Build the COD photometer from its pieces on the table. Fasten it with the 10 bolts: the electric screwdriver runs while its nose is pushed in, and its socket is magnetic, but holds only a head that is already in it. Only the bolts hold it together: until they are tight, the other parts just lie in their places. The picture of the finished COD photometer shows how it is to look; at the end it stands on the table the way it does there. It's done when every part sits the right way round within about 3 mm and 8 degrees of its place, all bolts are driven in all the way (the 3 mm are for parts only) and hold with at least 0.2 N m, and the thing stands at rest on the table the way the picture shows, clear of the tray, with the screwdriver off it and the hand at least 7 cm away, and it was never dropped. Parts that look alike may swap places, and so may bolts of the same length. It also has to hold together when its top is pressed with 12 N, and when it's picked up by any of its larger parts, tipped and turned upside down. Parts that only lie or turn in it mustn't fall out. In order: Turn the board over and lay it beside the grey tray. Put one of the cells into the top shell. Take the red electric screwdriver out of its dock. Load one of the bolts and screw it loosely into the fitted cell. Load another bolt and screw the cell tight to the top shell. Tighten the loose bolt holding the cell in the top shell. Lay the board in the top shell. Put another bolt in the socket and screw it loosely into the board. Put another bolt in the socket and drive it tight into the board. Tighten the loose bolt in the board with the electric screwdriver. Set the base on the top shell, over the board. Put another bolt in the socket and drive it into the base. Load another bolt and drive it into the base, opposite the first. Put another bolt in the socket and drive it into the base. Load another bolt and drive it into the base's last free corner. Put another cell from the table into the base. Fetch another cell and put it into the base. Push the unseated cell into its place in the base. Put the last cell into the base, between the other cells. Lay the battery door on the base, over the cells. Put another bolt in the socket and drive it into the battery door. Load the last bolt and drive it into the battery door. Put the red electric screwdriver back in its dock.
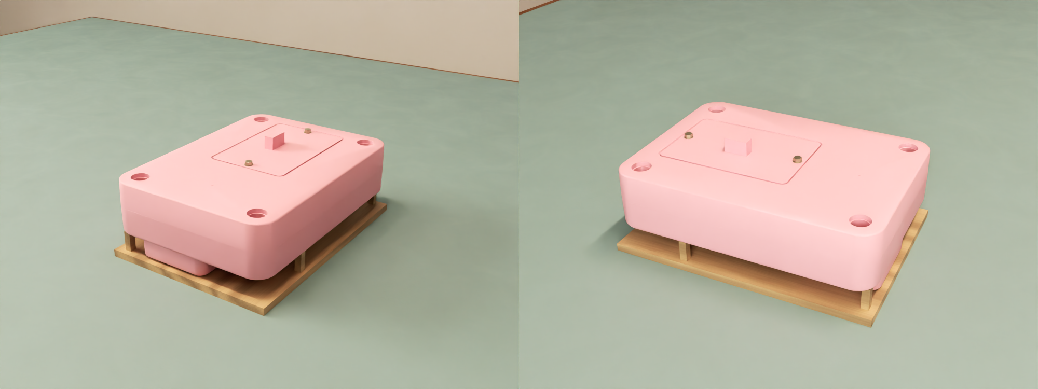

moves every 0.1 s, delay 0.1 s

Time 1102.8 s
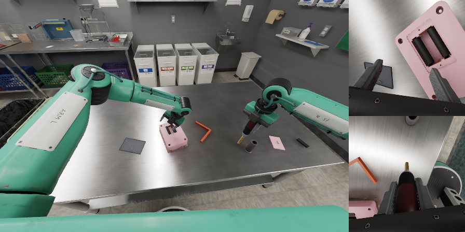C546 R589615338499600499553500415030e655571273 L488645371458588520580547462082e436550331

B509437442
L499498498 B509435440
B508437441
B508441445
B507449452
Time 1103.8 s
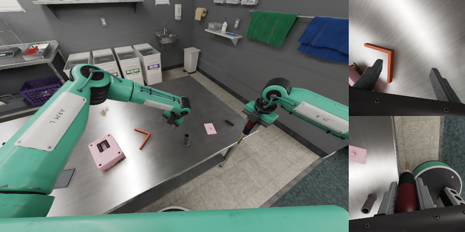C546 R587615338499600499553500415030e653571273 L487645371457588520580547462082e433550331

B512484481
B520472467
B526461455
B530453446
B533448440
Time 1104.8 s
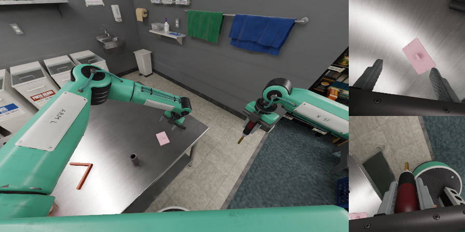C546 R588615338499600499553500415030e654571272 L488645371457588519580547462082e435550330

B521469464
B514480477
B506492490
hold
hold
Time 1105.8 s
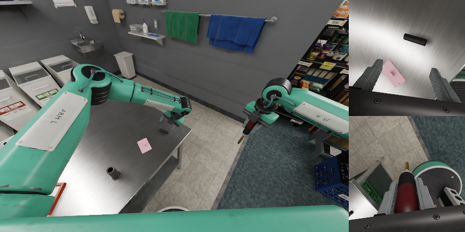C546 R588615338499600499553500415030e654571273 L488645371457588520580547462082e435550331

hold
hold
hold
hold
hold
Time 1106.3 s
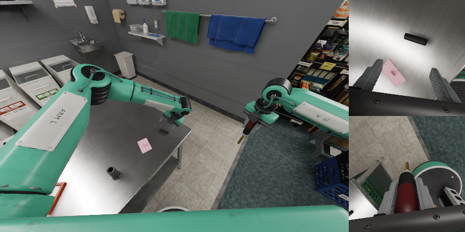C546 R589615338499600499553500415030e654571273 L488645371457588520580547462082e435550331

hold
L500506499
L502514499
L505525499500501500500
L506531500
L506533500501501500500
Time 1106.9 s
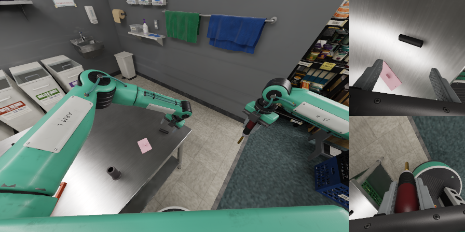C546 R589615338499600499553500415030e654571273 L490655371457588520579547461082e439557331

L504530500501501500500e513522499
L501524500
L499518499
L499510498
L499503499
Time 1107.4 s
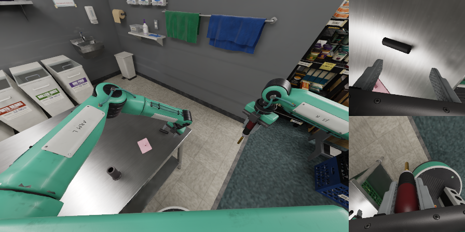C546 R588615338499600499553500415030e654571273 L491667371457588521579547461082e443566331

hold
hold
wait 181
L498499500499500498500
L495500502498500495500
L491502506496500492500
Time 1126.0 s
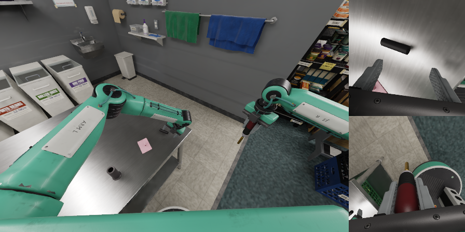C546 R588615338499600499553500415030e654571273 L490667372460590519580544460082e440566331

L488504508494501488500
L487504510493500486500
L487503511493500485500
L488501511493500485500
L487500511493501484500e473510496
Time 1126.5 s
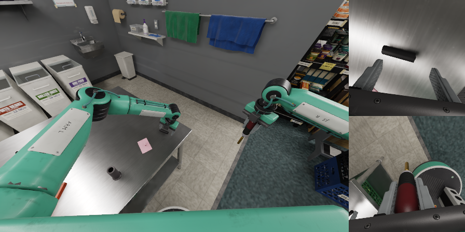C546 R589615338499600499553500415030e654571273 L485669378483598508588519456082e425570330

L489502510493501486500
L491505508495500489500
L494509505497500492500
L497513501
L499512500
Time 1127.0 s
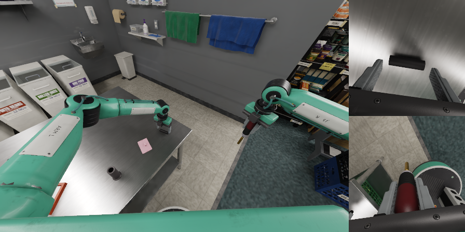C546 R589615338499600499553500415030e655571273 L481674382500600500589500455082e417576328

L500507498500500500500
L499501499
hold
L499499499500500500473
hold
hold
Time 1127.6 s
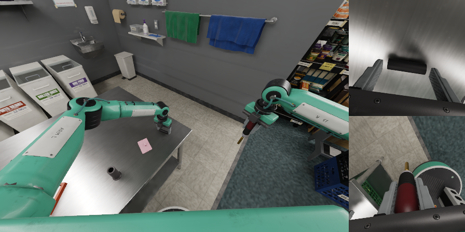C546 R589615338499600499553500415030e654571273 L481676382500600500589500455066e418578328

hold
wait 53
L499495499
L500485500
L502477500500496500500
L506475499500488500500e502485503
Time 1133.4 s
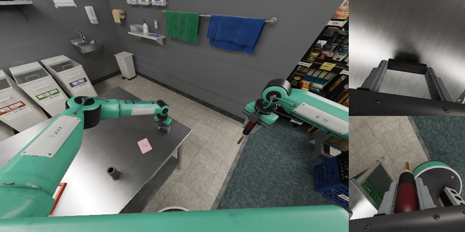C546 R589615338499600499553500415030e654571273 L481671382500600500590500457066e417575328

L511479497500479500500
L515484498500471500500
L518489498500466500500e515496503
L518492498500465500500
L519491497500465500500
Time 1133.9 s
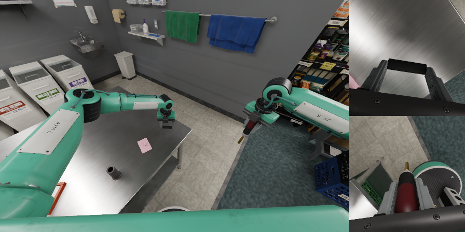C546 R589614338499600499553500415030e654571273 L490662381500600500600500507066e422569329

L518490497500465500500e517496503
L519489498501465500500
L520489498501465500500
L520490497500464500500e520497502
L519490497500464500500
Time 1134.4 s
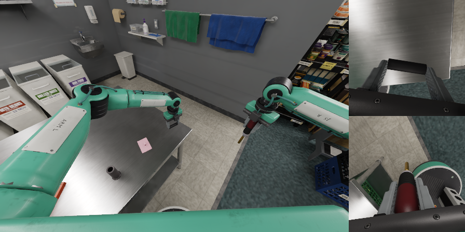C546 R589614338499600499553500415030e654571273 L500657381500600500575500566066e430566331

L518490497500465500500
L518491497500465500500e518497501
Re499500502 L518490498500465499500
L518489498500464500500
L517487498500465500500
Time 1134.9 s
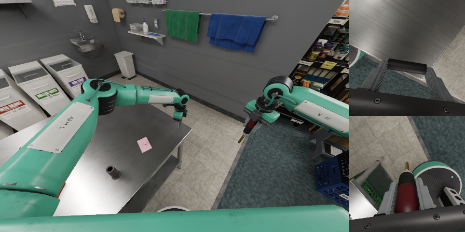C546 R589614338499600499553500415030e654571273 L510652380500600500521500598066e438562331

L517492497500466500500
L516491499501469500500
L513493498501476500500
L508495497500485500500
L503496498500493499500
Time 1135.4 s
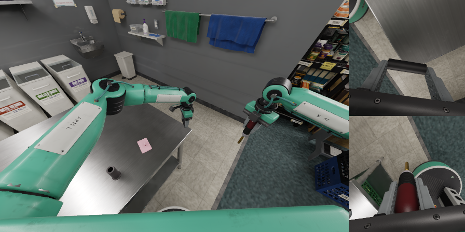C546 R588614338499600499553500415030e654571273 L518649379499600500473499596066e444562331

L500498498
hold
L499499499500500500500
L499499499
hold
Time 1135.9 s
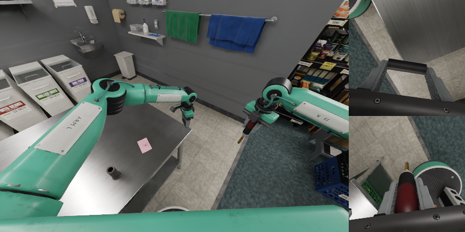C546 R588614338499600499553500415030e654571273 L518649379500600500471500596066e444562331

hold
B497503504
B491512515
B483522528
B476532541
B469540551
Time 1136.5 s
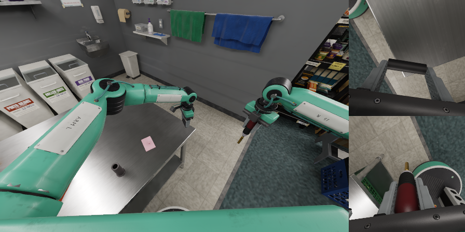C546 R587615337499600499553500415030e649571274 L517649379499600500471500596066e438561327

B463546559
B460550564
B459551567
B461549564
B463545560
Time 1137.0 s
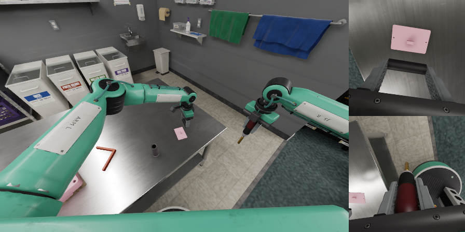C546 R589614338499600499553500415030e651571274 L518649379500600500471500596066e440561328

B468540553
B475532542
B483523529
B490513516
B496507509
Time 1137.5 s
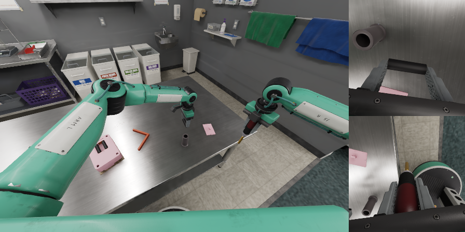C546 R589614338500600499553500415030e655571274 L519649380500600500471500596066e446562331

B497513513
B495525525
B491538538
B488549548
B486557556
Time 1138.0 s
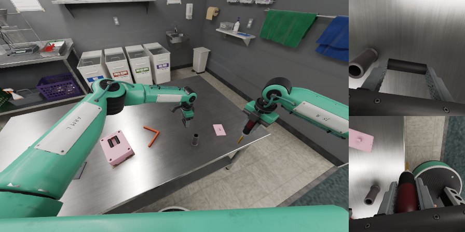C546 R587614338499600499553500415030e648571275 L517649379499600500471500596066e437561329

B485561562
B484562564
B484562563
B485558558
B487551552
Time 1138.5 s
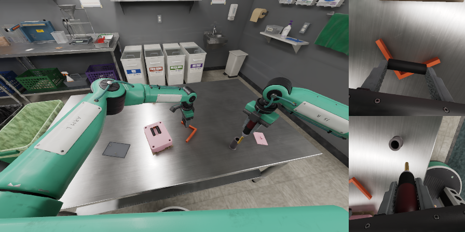C546 R589614338499600499553500415030e650571275 L518649379500600500471500596066e439561329

B489542543
B493530531
B496517517
hold
hold
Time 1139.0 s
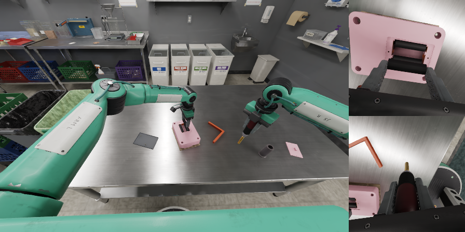C546 R589614338500600499553500415030e656571273 L519649379500600500471500596066e447562331

hold
hold
hold
hold
hold
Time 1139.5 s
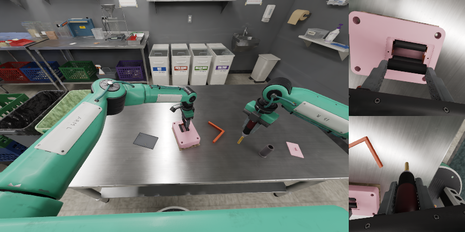C546 R588614338499600499553500415030e654571273 L518649379500600500471500596066e445562331

hold
hold
hold
hold
hold
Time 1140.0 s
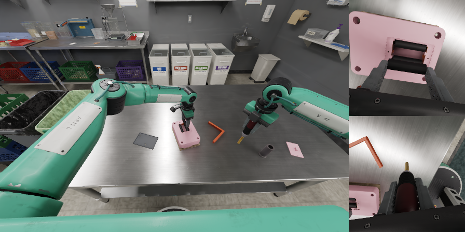C546 R588614338499600499553500415030e654571273 L518649379500600500471500596066e444562331

hold
L499500499
L498506499
L496513499
L496516499
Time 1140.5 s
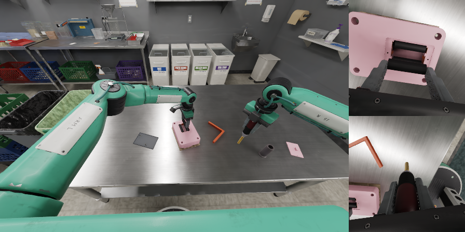C546 R588614338499600499553500415030e654571273 L518652379500600500471500596066e444563331

L498516499
L499510498
hold
hold
L499498499
hold
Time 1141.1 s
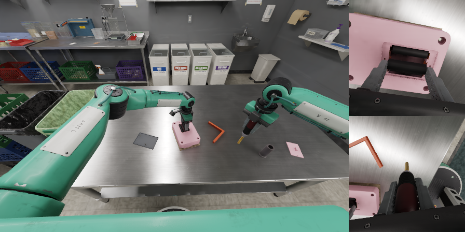C546 R588614338499600499553500415030e654571273 L517656379500600500471500596066e445567331

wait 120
L499500499
L499504499
L499508499501500500500
L499509499
L499507499
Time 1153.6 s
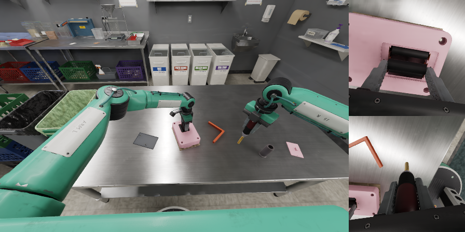C546 R588614338499600499553500415030e654571273 L517659379500600501471499596066e446569330

L499507499
L499506500
L499504500
L499500499500500500514
L499499499500500500509
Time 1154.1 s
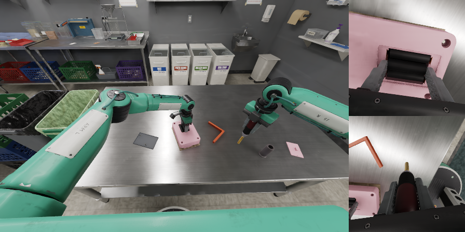C546 R588614338499600499553500415030e654571273 L517662380500600501471499596066e446571330

hold
hold
hold
hold
hold
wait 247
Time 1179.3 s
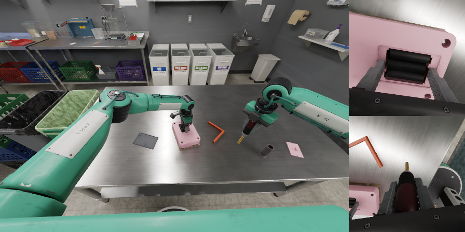C546 R588614338499600499553500415030e654571273 L517662380500600501471499596075e446571330

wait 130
L499495499e502496500
L499484499
L499475497500499500493
L501474491500494500500
L504481483500489500489
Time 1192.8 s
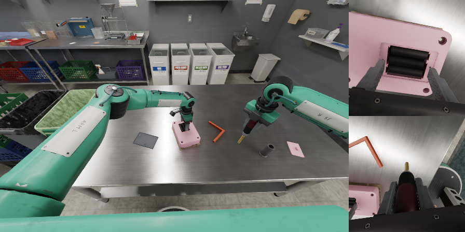C546 R588613338499600499553500415030e654571273 L517655379500600501470499595068e444564331

L509488477500485500500e501487500
Re499498501 L512493473500482499489
L513495471500481499500
L512495471500481500489
L512498471499481500500
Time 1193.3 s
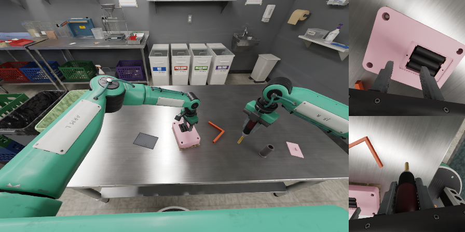C546 R588615338499600499553500415030e654572273 L523651367500600501443499582037e445558331

L513496473499481500492
L513496473500481500500
L512496473500481500497
L512495473500481499500
L512495473500481499500
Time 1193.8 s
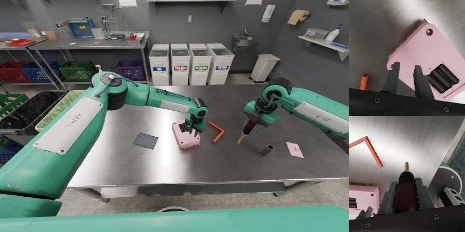C546 R588614338499600499553500415030e654571273 L530650353499600501418499558024e448555331

L511496474499481500500
L510497476499483500500e511495498
L507497482500487500500
L503497488500492500500
L500498494
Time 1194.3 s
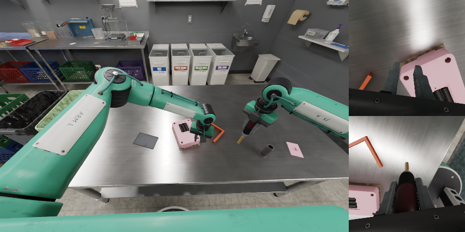C546 R588614338499600499553500415030e654571273 L535648342499600501405499532024e452551330

hold
hold
hold
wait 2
B500499500
B500495500
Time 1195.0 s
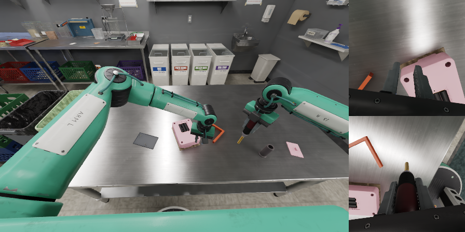C546 R588614338499600499553500415030e654571273 L536648341500600500405500531024e453551330

B500488500
B500481500
B500475500
B500470501
B500464501
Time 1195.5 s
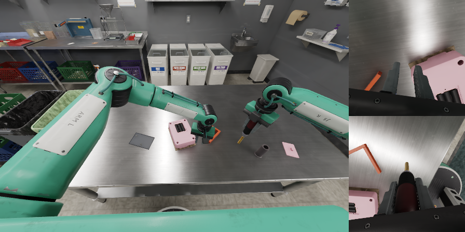C546 R589614338499600499553500415030e654571273 L536648341500600500405500531024e453552330

B500459501
B500453500
B500448500
B500444500
B500441501
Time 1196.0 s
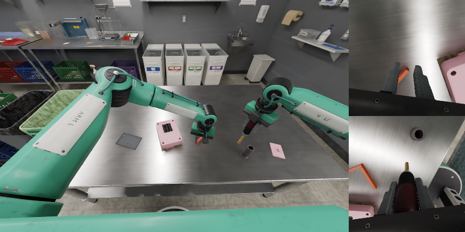C546 R589614338499600499553500415030e654571273 L536648341500600500405500531024e453552330

B500437501
B500435501
B500432500
B500431501
B500430501
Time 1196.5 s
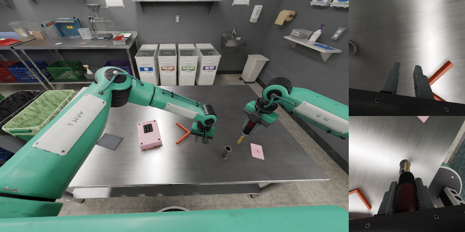C546 R588614338499600499553500415030e654571273 L536648341500600500405500531024e452552330

B499428501
B499429500
B500430500
B500432501
B500434501
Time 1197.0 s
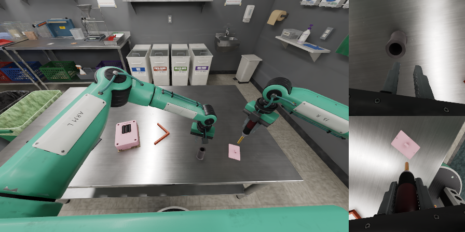C546 R588614338499600499553500415030e653571273 L535648341499600500405499531024e452551330

B500436501
B500439500
B500443500
B500447501
B500451501
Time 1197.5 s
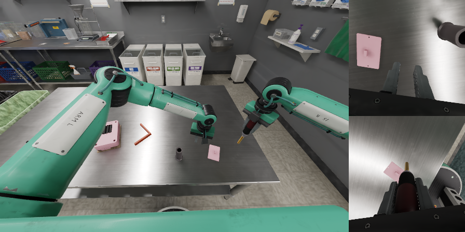C546 R588614338499600499553500415030e653571273 L535648341500600500405500531024e452551330

B500456501
B500461500
B500467500
B500473500
B500479500
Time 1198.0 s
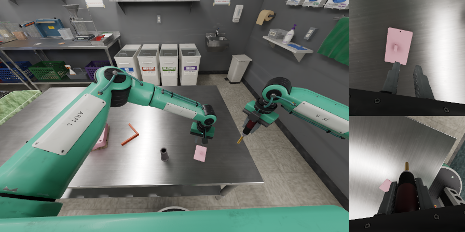C546 R588614338499600499553500415030e653571273 L535648341499600500405499531024e452551330

B500486500
B500492500
hold
hold
hold
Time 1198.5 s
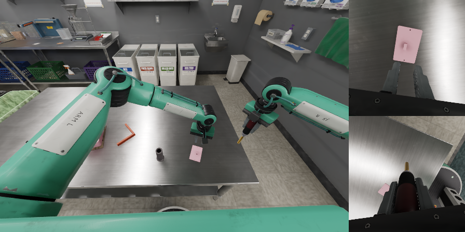C546 R588614338499600499553500415030e654571273 L535648341500600500405500531024e452551330

hold
hold
hold
hold
hold
hold
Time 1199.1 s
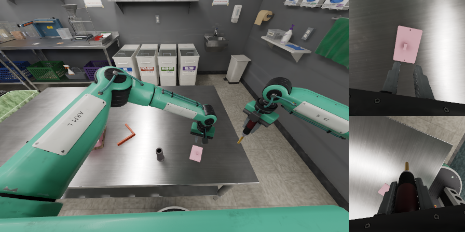C546 R588614338499600499553500415030e654571273 L536648341500600500405500531024e452551330

hold
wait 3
L499501499
L500511497
L502523495
L502532494500501499500
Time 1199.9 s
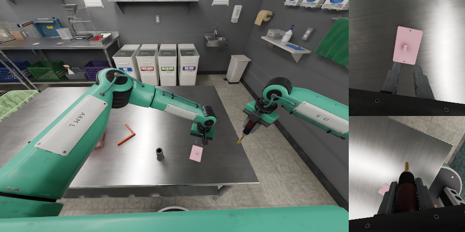C546 R588614338499600499553500415030e654571273 L536653341500600500405500531024e454555330

L502534494e510523499
Re499501501 L500529496
L500521498e503521499
Re500497501 L499510499
L498505498
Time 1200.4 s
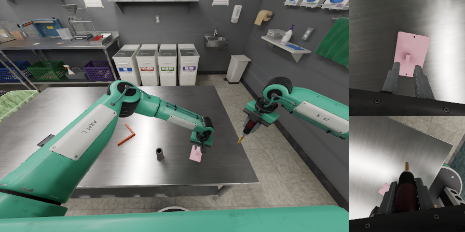C546 R588613338499600499553500415030e654571273 L537665339500600500405500531024e456564329

hold
hold
hold
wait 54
L499505499
L499512499
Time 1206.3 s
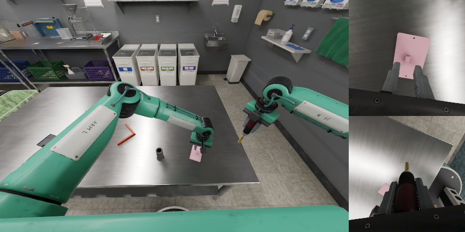C546 R588613338499600499553500415030e654571273 L537666339500600500405500531024e456564329

L499517499500501500500e501522498
L499517499e497528497
L499515497
L498513497
L499508498
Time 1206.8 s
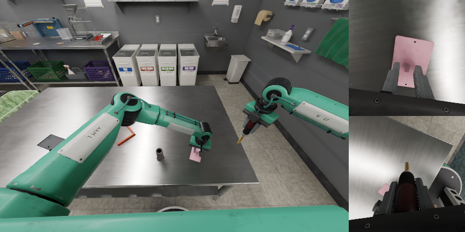C546 R588615338499600499553500415030e654571273 L537676339500600500405500532024e456575328

hold
hold
L499499499500500500476
hold
hold
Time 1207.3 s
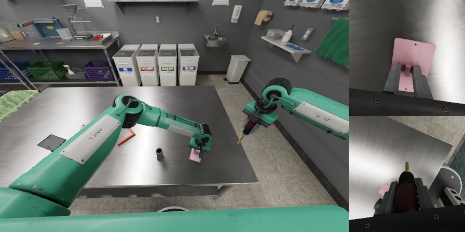C546 R588615338499600499553500415030e654571273 L536677339500600500405500532007e456576328

hold
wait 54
L499498499
L499489499
L498478501501501500500
L495474506501510500500
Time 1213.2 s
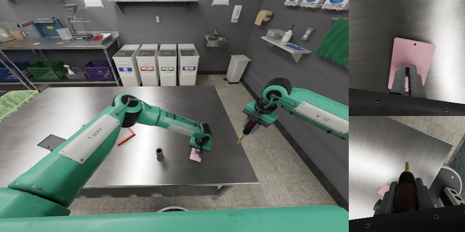C546 R588615338499600499553500415030e654571273 L536673339500600500406500533007e455573329

L491477511500521500500
L489483516499530500500
L488487520500535500500
L488490520500537500500e492496502
L489490520501538500500
